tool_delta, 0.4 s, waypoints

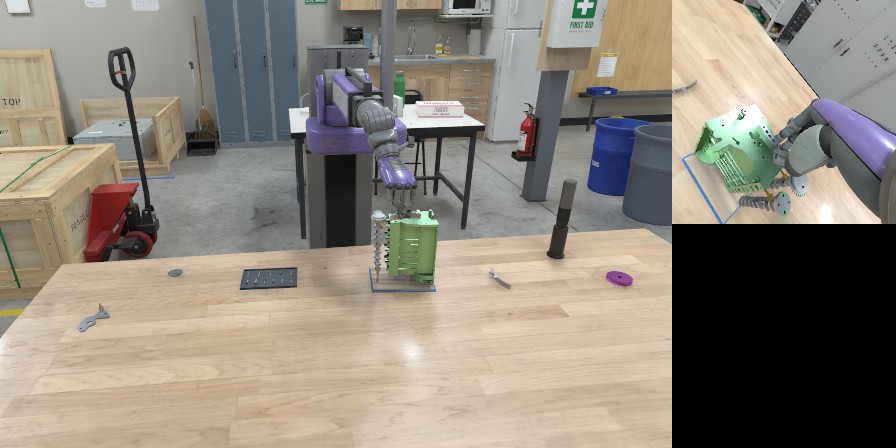R 157 455 1060, -1 100 -5, 39 -4 -92, 5, tips 15 37 122, 24 57 122, 6 55 123, -8 29 64, -17 31 57. Base. Camera 659, -1 42 91, 100 1 0

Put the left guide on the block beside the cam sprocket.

R501502506501500499495t501511496i499496499m500492496r500500499l500500501 B500500500
